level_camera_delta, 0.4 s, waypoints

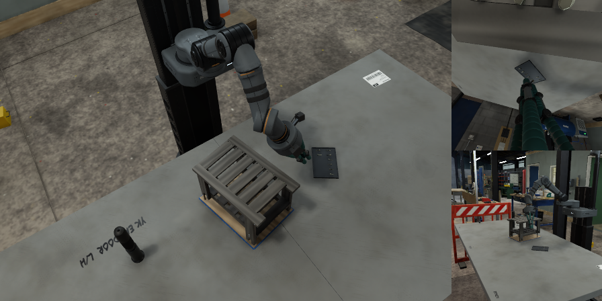R 190 1070 752, 47 87 14, -88 47 3, 9. Base. Camera 1242, -7 80 60, 100 8 0

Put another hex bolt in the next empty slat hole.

R434445466503487455499
